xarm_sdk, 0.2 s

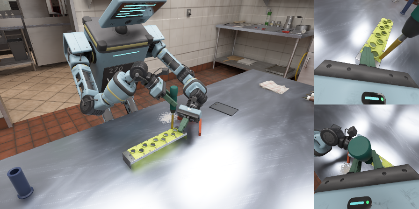R 624 -15 193, 47 56 -68, 77 -64 0, 29. L 668 -5 59, 30 -84 -45, -94 -34 -1, 0. Base. Camera 1175 -518 601, -70 52 -49, 60 80 0
right.set_servo_cartesian([624.5, -15.0, 193.4, 179.6, -47.0, 50.5])
right.set_gripper_position(228)
left.set_servo_cartesian([668.4, -4.6, 59.1, -179.3, -63.0, -70.8])
left.set_gripper_position(0)
base.move(0.0, 0.0, 0.0)

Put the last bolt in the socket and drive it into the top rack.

right.set_servo_cartesian([625.5, -15.0, 200.5, 179.8, -46.7, 50.3])
right.set_gripper_position(0)
left.set_servo_cartesian([668.1, -4.2, 52.2, -179.9, -62.2, -70.4])
left.set_gripper_position(2)
base.move(0.1, -0.2, 0.0)
